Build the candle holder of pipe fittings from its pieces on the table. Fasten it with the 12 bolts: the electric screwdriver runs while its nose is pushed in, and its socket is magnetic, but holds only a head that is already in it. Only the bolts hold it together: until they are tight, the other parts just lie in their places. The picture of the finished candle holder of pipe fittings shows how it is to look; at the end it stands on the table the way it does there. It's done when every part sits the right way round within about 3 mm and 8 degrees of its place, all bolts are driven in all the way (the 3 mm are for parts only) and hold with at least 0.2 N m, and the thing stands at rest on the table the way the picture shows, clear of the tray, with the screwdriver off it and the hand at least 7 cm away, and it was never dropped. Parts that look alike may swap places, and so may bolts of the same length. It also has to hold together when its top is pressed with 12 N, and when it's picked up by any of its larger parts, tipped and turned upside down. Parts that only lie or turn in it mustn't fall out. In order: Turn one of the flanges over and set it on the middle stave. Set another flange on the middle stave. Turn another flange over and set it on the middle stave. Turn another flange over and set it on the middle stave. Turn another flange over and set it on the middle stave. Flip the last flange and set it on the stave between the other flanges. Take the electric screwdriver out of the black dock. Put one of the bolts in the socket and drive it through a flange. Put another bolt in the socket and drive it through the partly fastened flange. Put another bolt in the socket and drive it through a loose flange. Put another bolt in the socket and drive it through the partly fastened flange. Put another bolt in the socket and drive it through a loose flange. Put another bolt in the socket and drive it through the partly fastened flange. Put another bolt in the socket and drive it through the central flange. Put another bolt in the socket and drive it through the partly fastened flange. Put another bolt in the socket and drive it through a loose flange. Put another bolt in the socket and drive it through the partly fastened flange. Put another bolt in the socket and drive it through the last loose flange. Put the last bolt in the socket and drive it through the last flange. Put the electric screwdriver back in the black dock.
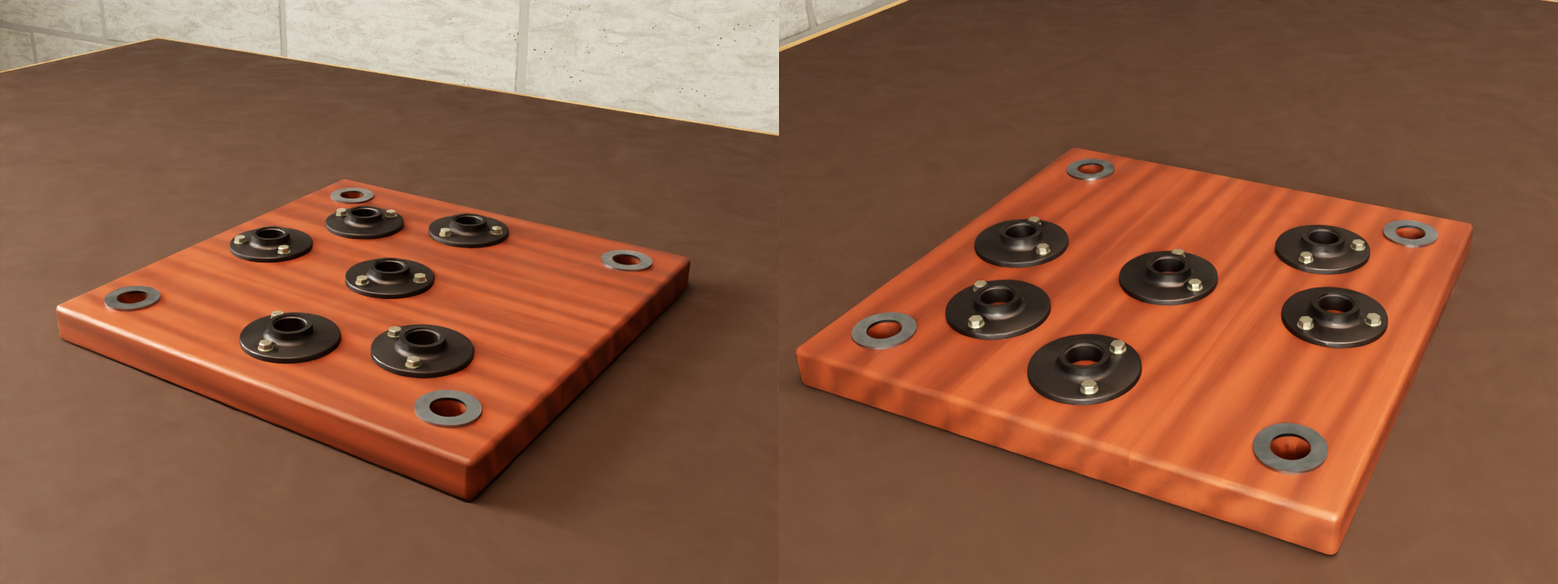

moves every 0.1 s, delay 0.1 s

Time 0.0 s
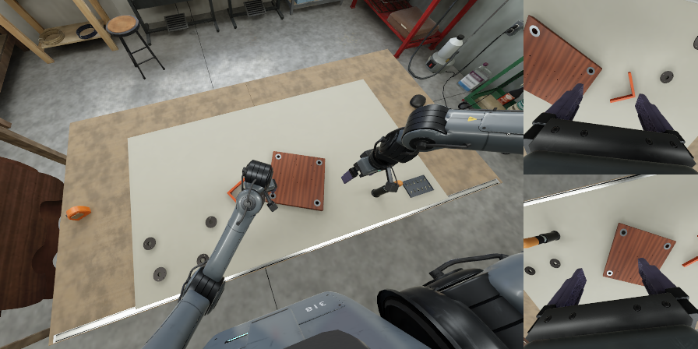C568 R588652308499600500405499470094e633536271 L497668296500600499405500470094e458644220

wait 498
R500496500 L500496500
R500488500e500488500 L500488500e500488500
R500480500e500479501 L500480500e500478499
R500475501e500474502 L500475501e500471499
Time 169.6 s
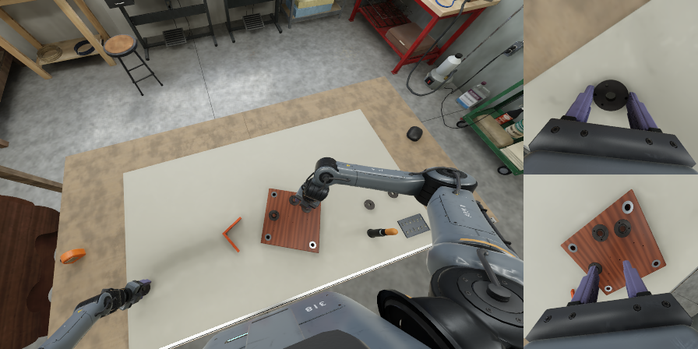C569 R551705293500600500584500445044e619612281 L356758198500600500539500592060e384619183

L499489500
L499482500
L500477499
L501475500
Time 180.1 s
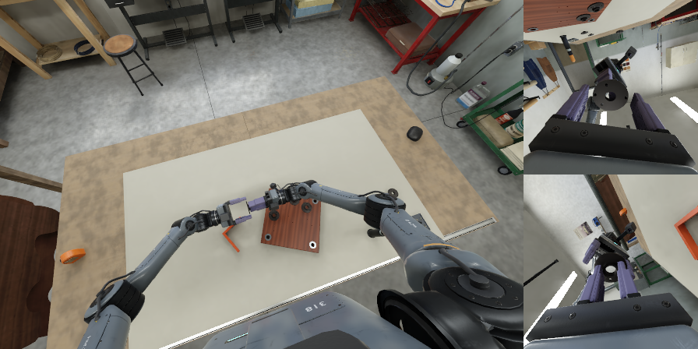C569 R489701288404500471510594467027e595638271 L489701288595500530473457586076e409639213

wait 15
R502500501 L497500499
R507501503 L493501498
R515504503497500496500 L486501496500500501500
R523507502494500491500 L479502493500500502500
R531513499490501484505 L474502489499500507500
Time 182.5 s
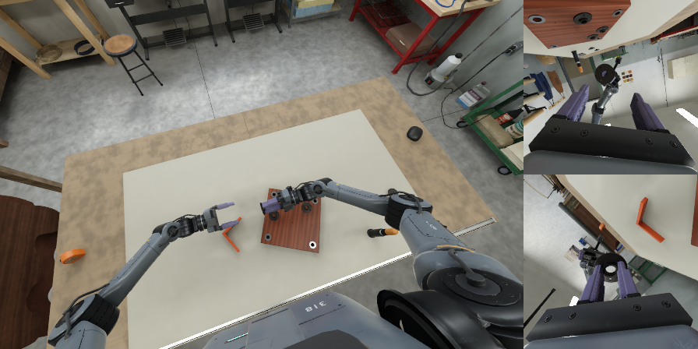C569 R508710287408527472538575447027e610632269 L473702281594519529482455588076e396632205

R540524493483513468500 L470505481495502531500
R541524493485516469500 L469505480495503531500
R542524494486518470500 L467505480494504531500
R543524494487520470500 L467505481494504531500
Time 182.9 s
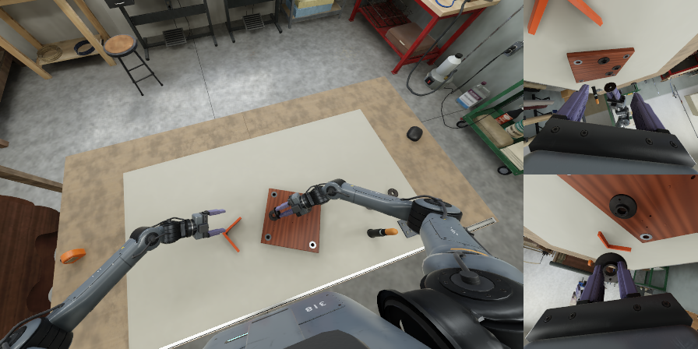C569 R526721284424561477552535422027e622626264 L460704273575562524505459591076e383618198

R543524496490521471500 L467504480493504531500
R544523495492523471500 L467503479492505531500
R544521493494525472500 L467502480492505530500
R544520493496526473500e506498494 L470501482493505528500
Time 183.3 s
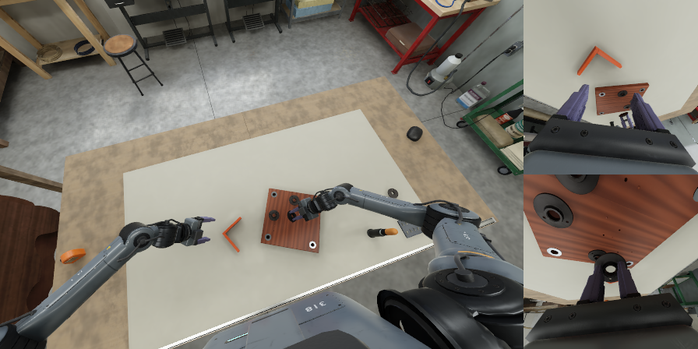C569 R545731281451586485530501405027e627624260 L444706264539591513527475593076e379611200

R544521494498527473500 L474500484493504524500
R540519495501525476500 L480499489494503518500
R534516495503523480500 L487499494496502512500
R525512495503517485500 L494501497497501506500
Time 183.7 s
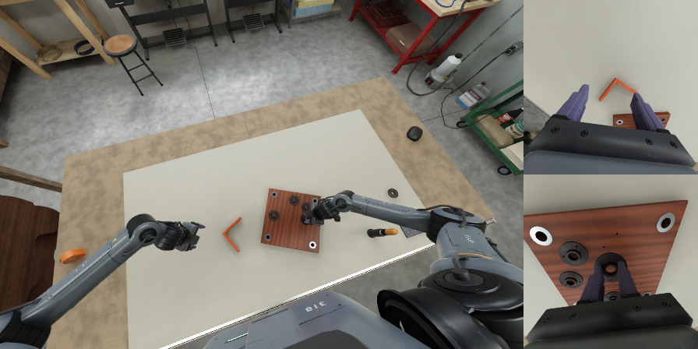C569 R562739278481598494494492401027e629624257 L434705258508600504537494593076e380610206

R515507497502510491500 L499501499
R507503499501505495500
R503501500
hold
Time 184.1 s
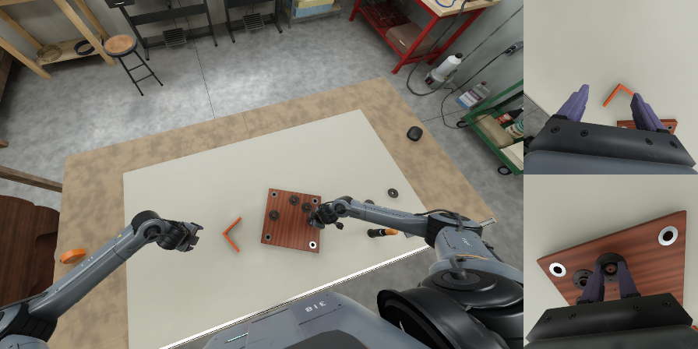C569 R572744277500600499470499405027e628626254 L431705257500600500539500592076e381611209

hold
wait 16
R500502500
R500506500
R500509500
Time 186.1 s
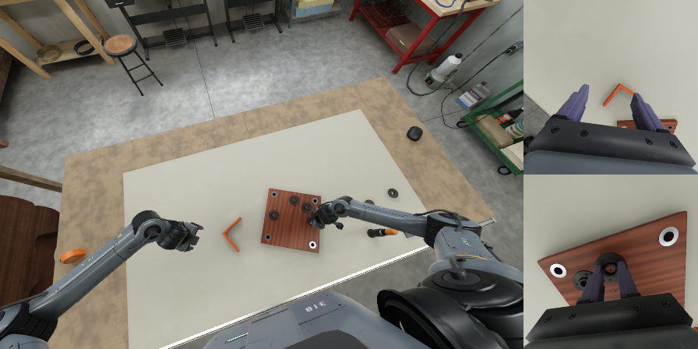C569 R572744277500600499470500405027e628626254 L431705257500600500538500592076e381611209

R499510500500499500500
R500510500
R500509500
R501507500
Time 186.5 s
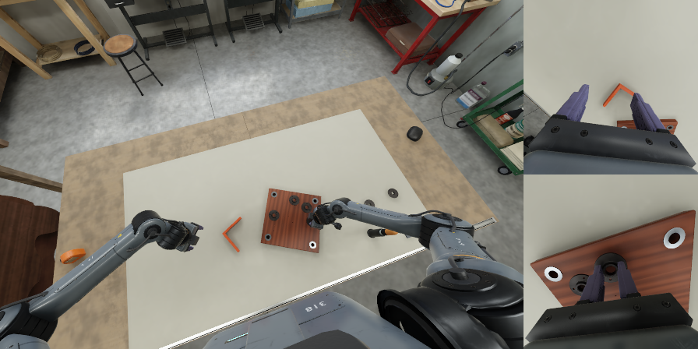C569 R572748277500600499471499404027e626628254 L431705257500600500538500592076e381611209

R500505500
R500503501
R500502501
R499501500
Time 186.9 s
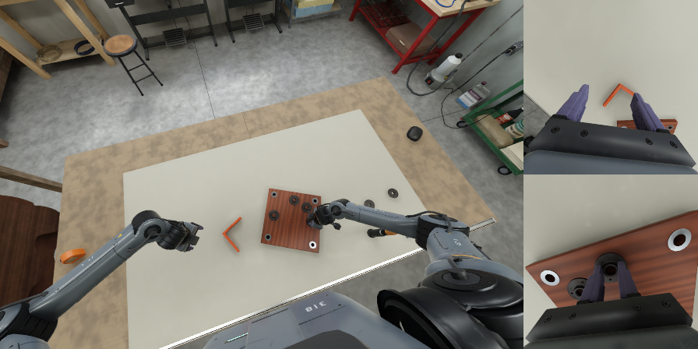C569 R572751277500600499471500404027e624630254 L431705257500600500538500592076e381611209

R498500499
R499500499
R501500498
R502500499
